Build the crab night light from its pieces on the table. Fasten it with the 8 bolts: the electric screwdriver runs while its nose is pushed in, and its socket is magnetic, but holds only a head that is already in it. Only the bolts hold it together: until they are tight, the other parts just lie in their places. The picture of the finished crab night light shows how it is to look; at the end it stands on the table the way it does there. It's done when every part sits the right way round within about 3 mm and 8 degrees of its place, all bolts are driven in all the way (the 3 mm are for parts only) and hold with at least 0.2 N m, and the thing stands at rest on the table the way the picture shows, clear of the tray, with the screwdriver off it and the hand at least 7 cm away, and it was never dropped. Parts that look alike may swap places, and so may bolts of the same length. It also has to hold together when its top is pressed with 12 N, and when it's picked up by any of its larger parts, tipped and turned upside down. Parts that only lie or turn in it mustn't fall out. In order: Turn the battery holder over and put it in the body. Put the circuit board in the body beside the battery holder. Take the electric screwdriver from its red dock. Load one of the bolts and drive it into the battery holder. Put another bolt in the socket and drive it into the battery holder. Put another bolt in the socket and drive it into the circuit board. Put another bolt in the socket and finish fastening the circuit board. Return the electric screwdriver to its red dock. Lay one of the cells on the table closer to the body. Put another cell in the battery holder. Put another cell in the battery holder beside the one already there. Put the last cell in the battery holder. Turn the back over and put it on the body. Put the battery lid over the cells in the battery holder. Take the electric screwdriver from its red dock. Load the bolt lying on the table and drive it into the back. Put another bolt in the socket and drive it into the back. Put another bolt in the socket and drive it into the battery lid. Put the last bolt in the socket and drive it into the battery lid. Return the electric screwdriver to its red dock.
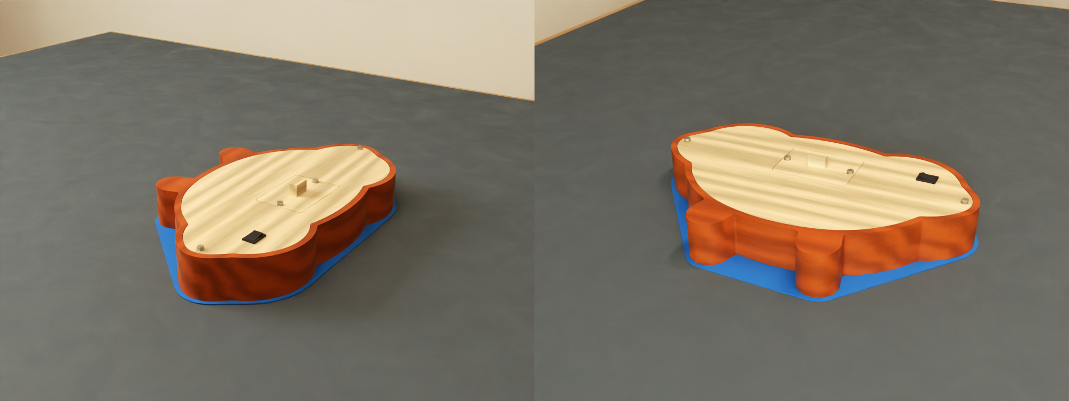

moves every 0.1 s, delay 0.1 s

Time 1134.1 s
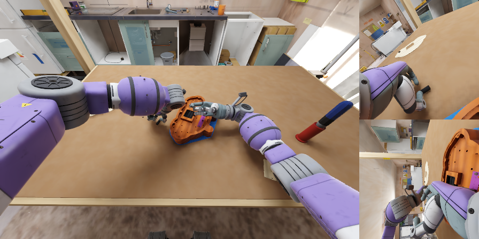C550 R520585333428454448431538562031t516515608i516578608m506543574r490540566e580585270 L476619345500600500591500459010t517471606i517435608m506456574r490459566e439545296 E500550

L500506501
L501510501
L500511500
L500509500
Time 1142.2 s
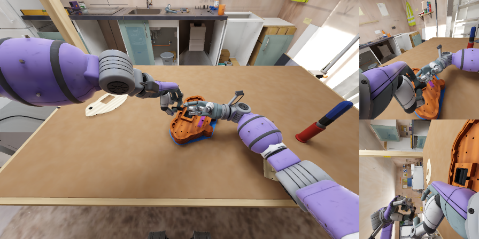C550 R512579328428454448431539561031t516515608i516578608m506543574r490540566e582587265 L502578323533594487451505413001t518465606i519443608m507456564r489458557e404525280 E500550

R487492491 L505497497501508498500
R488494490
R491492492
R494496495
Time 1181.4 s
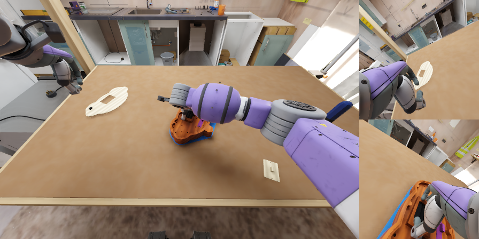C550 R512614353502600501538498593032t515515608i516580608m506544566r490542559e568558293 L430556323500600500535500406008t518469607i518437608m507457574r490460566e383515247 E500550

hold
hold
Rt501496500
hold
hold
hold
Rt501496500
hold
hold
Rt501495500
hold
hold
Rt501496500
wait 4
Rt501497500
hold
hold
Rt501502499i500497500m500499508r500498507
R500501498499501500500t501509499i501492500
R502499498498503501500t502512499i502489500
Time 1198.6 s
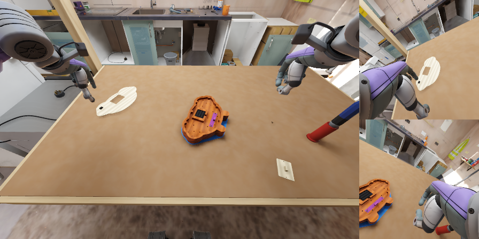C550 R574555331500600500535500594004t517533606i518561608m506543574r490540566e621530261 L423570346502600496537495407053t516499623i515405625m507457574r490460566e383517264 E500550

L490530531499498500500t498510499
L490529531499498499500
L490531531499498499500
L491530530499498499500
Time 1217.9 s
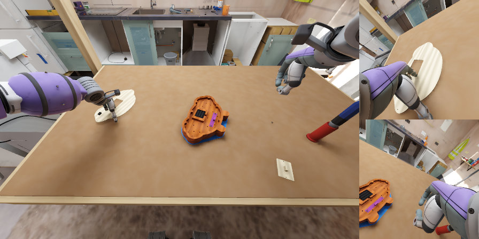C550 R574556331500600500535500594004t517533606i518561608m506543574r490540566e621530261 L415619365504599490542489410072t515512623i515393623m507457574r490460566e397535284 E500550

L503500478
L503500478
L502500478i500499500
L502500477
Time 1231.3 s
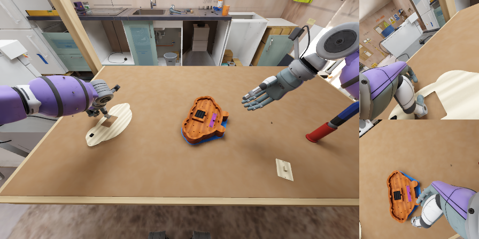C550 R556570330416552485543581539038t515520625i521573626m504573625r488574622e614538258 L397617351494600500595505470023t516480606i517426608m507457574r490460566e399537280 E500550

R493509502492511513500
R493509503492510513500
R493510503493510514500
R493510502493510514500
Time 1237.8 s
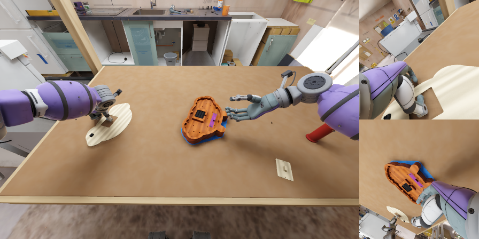C550 R546579333401500515500600499038t515520625i521573626m504573625r488574622e615547253 L397622351494600500595505470023t516480606i517426608m507457574r490460566e401539281 E500550

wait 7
L499501500
hold
hold
hold
hold
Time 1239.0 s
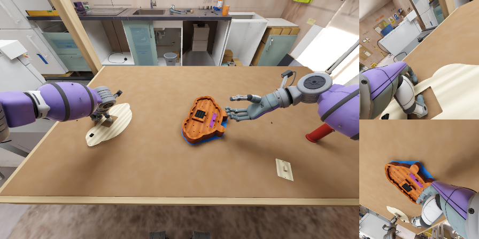C550 R546579333401500515500600499038t515520625i521573626m504573625r488574622e615547253 L397623351494600500595505470023t516480606i517426608m507457574r490460566e401540281 E500550

hold
Lt500500501
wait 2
Lt500499500i500501500
Lt501495500i501505500
hold
Li501505500
Li500505500
Lt500498500i500505500
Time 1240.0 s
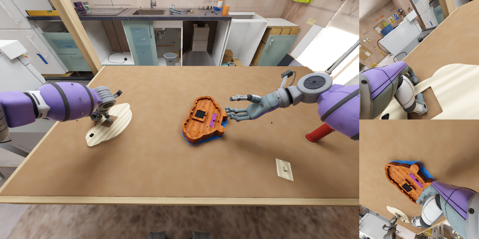C550 R546579333401500515500600499038t515520625i521573626m504573625r488574622e615547253 L397623351494600500595505470017t517476606i517431608m507457574r490460566e401540281 E500550

Lt500498500i500505500
Lt500497500i500501500
Lt501496500i500499500
Lt500501500i500501500
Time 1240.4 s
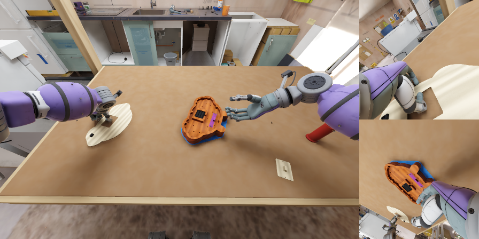C550 R546579333401500515500600499038t515520625i521573626m504573625r488574622e615547253 L397623351494600500595505470012t517474606i518436608m507457574r490460566e401540281 E500550

Lt500499499i501505498m500500499r500500499
Lt500499499i501506498m500500497r500500497
Lt500497499
Lm500500497r500500497
Lm500500497r500500497
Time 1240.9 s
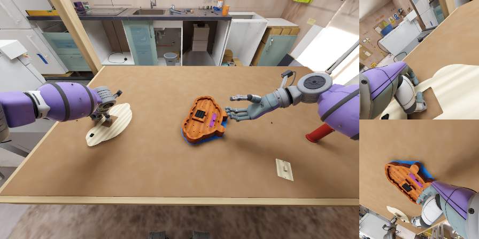C550 R546579333401500515500600499038t515520625i521573626m504573625r488574622e615547253 L397623351494600500595505470011t517473606i518437608m507457572r490460564e401540281 E500550

Li501505498r500499498
Lm500499498r500499498
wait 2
Lm500500499
hold
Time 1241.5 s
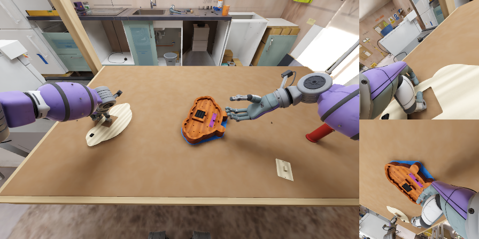C550 R546579333401500515500600499038t515520625i521573626m504573625r488574622e615547253 L397623351494600500595505470011t517472606i518436608m507456568r490459560e401540281 E500550

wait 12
R499500499 L500499500
R499500498 L500496500
R499500498 L500494500
L500493500
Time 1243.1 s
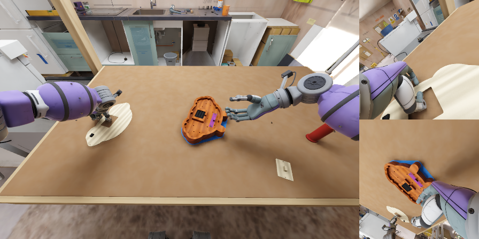C550 R546579333401500515500600499038t515520625i521573626m504573625r488574622e615547253 L397622351494600500595505470011t517472606i518436608m507456568r490459560e401540281 E500550

L500490500
L499487500
L499481500
L499474501
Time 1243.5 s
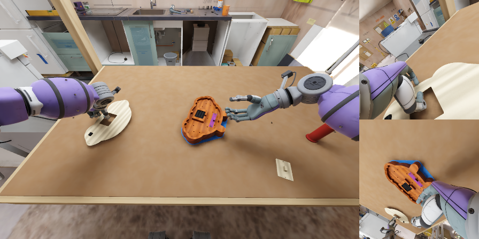C550 R546579332401500515500600499038t515520625i521573626m504573625r488574622e615547253 L397619351494600500595506470011t517472607i518437608m507456568r490459560e399538280 E500550

L502470501
L504470500e495483497
L512473501500502500500
L520479501500504500500
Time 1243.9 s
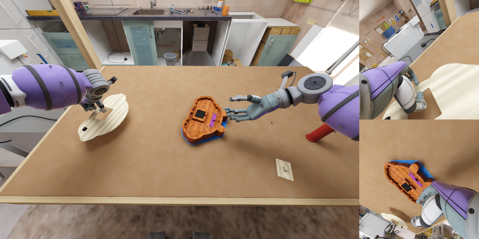C550 R550581340401500516500600499038t515520625i521573626m504573625r488574622e618549260 L402607360494600501595506469010t517472607i518437608m507456568r490459560e400534287 E500550

L528485499500505500500
L536488498500506499500
L539490498500506499500e510493509
L540490499500506500500
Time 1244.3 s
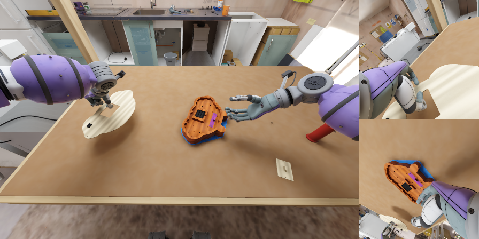C550 R550581340401500516500600499038t515520625i521573626m504573625r488574622e618549260 L415600359495600501592505462010t517472607i518437607m507456568r490459560e401530288 E500550

L539490500500506500500
L540491499499507500500
L540492499499507500500e516495511
L540491500500507500500
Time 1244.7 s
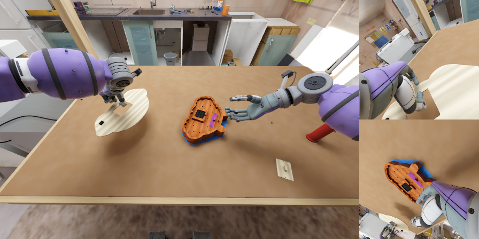C550 R550581340401500516500600499038t515520625i521573626m504573625r488574622e618549260 L433596359495600502588506453010t517472607i518437607m507456568r490459560e406528292 E500550

L539492500500506500500
L540493500500506499500
L540492500500507499500e521495512
L541492500500507500500
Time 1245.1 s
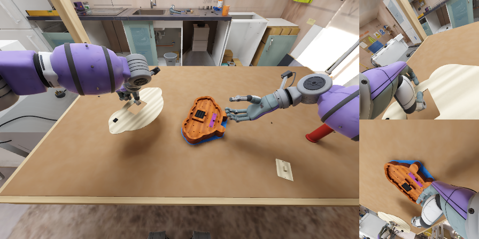C550 R546579333401500515500600499038t515520625i521573626m504573625r488574622e615547253 L446591351495600503583505445010t517472607i518437607m507456568r490459560e411525289 E500550

L540491499500507500500t500498498
L540491499500507499500
L538492498500506500500e525495508
L538492498500506500500
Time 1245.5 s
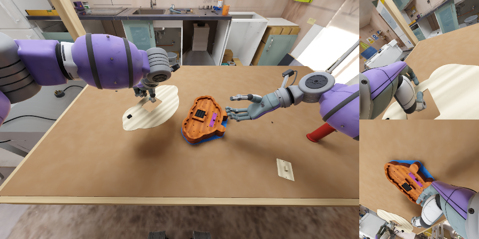C550 R550580340401500516500600499038t515520625i521573626m504573625r488574622e618548260 L468589358495600503577505436010t518472607i518437607m507456568r490459560e424525302 E500550

L539490499501507500500
L537491498500507500500
L537489499501506499500e525494506
L536492499500506499500
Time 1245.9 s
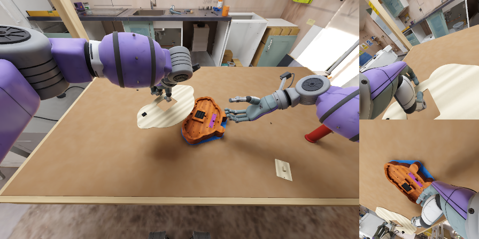C550 R546580333401500515500600499038t515520625i521573626m504573625r488574622e615547253 L481584350496600504570506429010t518472607i518437607m507456568r490459560e432523297 E500550

L530493499500505500500
L521493500501504500500
L512497500
hold
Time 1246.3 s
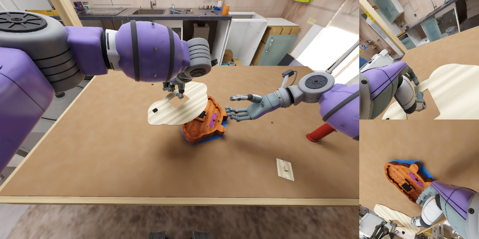C550 R550580340401500516500600499038t515520625i521573626m504573625r488574622e618548260 L496582358496600505565507425010t518472607i518437607m507456568r490459560e445522307 E500550

hold
Li500503499
hold
hold
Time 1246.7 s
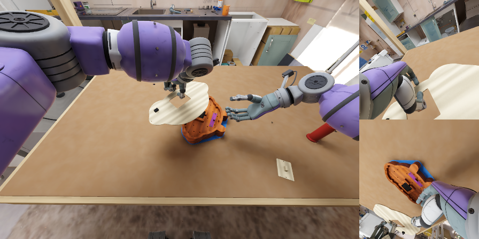C550 R550580340401500516500600499038t515520625i521573626m504573625r488574622e618549260 L496582358496600505565507424010t518472607i518437607m507456568r490459560e446522307 E500550

Lt500497498
hold
hold
Li501504499
hold
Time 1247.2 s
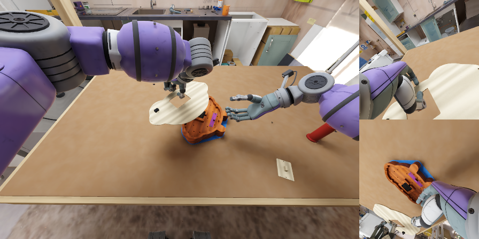C550 R550580340401500516500600499038t515520625i521573626m504573625r488574622e618549260 L496582358496600505565507424010t518471607i518437608m507456568r490459560e446522307 E500550

hold
hold
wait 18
Lt499498498
hold
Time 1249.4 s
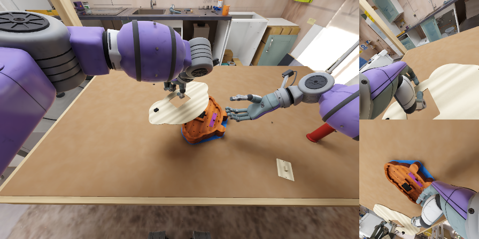C550 R550580340401500516500600499038t515520625i521573626m504573625r488574622e618549260 L496582358496600505565507424010t518471607i518437608m507456568r490459560e446522307 E500550

hold
hold
Lt500498498
hold
hold
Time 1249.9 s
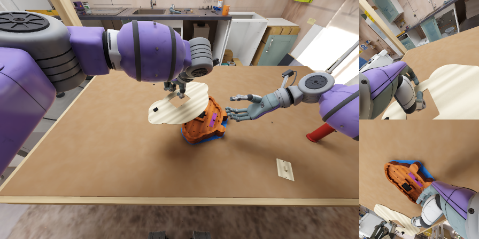C550 R550580340401500516500600499038t515520625i521573626m504573625r488574622e618549260 L496582358496600505565507424010t517471607i518437608m507456568r490459560e446522307 E500550

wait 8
Li500504499
hold
hold
hold
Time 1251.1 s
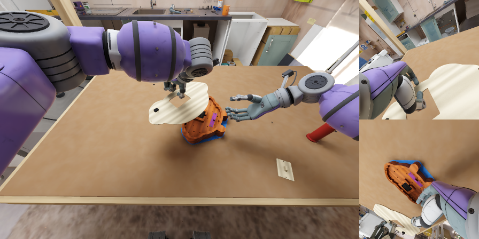C550 R550580340401500516500600499038t515520625i521573626m504573625r488574622e618549260 L496582358496600505565507424010t517471607i518437608m507456568r490459560e446522307 E500550

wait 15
R497500500501500500500
R490501501502499500500
R482502503503499500500
R474503504505498500500
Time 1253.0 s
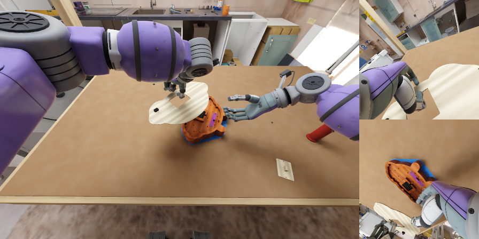C550 R547581341401500515500600501038t515520625i521573626m504573625r488574622e618549260 L496582358496600505565507424010t517471607i518437608m507456568r490459560e446522307 E500550

R472504504506498500500
R473504504505498500500
R478502503504499500500e493503508
R481501502
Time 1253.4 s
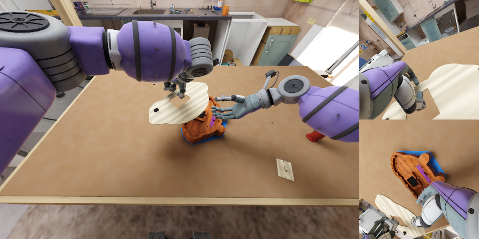C550 R535582342401499512500600509038t515520625i521573626m504573625r488574622e615553265 L496582358496600505565507424010t517471607i518437608m507456568r490459560e446522307 E500550

R484501502
R485501502 L500501500
R486499502
R489499501 Lt499498498
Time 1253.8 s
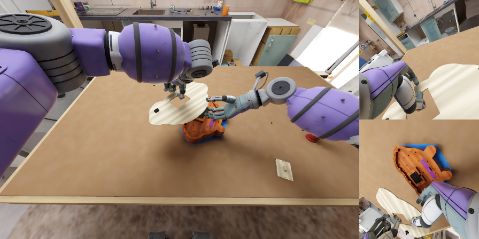C550 R524581335401498512500599510038t515520625i521573626m504573625r488574622e609553260 L493581350496600505566507425010t517471607i518437608m507456568r490459560e442520299 E500550

R491499501
R492500501
R493500501
hold
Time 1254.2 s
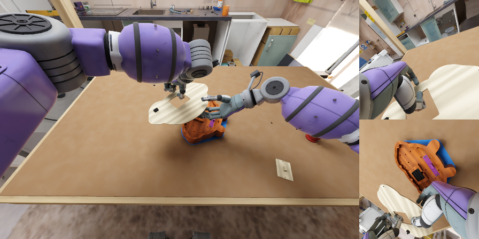C550 R521581336401499512500599510038t515520625i521573626m504573625r488574622e607553262 L493580350496600505566507425010t517471607i518436608m507456568r490459560e442520299 E500550

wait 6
Lt500498498
hold
hold
hold
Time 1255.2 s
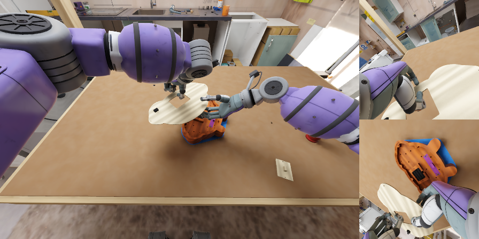C550 R520581336401499512500599510038t515520625i521573626m504573625r488574622e607554263 L493580350496600505566507425010t517471607i518436608m507456568r490459560e442520299 E500550

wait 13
Rt500506500i500495500m500495500r500494500
hold
Ri500494500m500495500r500494500
Rt500505500i500494500m500495500r500494500
Rt500504500i500494500m500495500r500494500
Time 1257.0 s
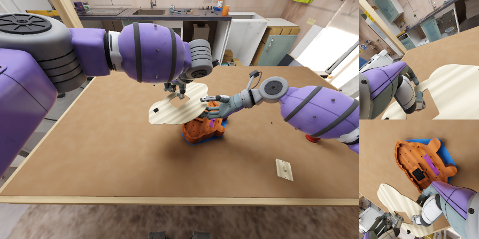C550 R520581336401499512500599510028t515526625i521568626m504569625r488568622e607554263 L493580350496600505566507425010t517471607i518436608m507456568r490459560e442520299 E500550

Rt500505500i500494500m500495500r500494500
Rt500504500i500494500m500495500r500494500
Rt500504500i500494500m500495500r500494500
Rt500505500i500494500m500495500r500494500
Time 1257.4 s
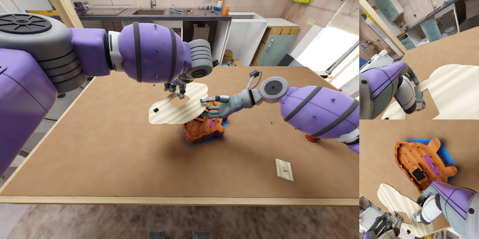C550 R520581336401499512500599510016t515531625i521561626m504563625r488561622e607554263 L493580350496600505566507425010t517471607i518436608m507456568r490459560e442520299 E500550

Rt500505500i500494500m500495500r500494499
Rt500505500i500494500m500495500r500494499
Rt500505500i500494500m500495500
Rt500505500m500495500
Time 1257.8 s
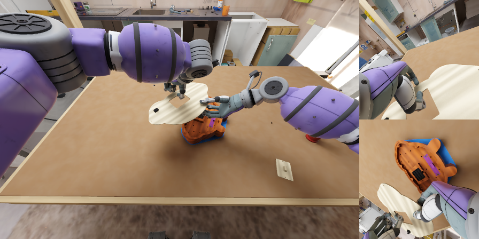C550 R520581336401499512500599510004t515536625i521554626m504557625r488554621e607554263 L493580350496600505566507425010t517471607i518436608m507456568r490459560e442520299 E500550

Rt500505498i499495498m500499499r500496500
Rt502518492i499489495m500497497r500495500
Rt503530485i498484492m501494496r500496500
Rt504534482i498483491m501493496r501495498
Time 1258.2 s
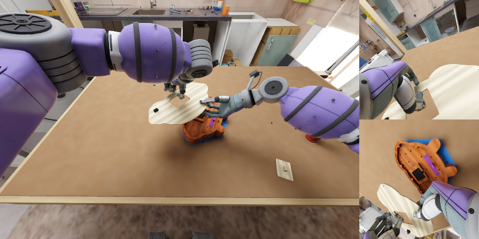C550 R520581336401499512500599510000t515537625i521550625m504553624r488550622e607554263 L493580350496600505566507425010t517471606i518436608m507456568r490459560e442520299 E500550

Rt504535483m500494498r501494497
Ri496483491
Ri496481491
Rt503532484i497479490m501493497
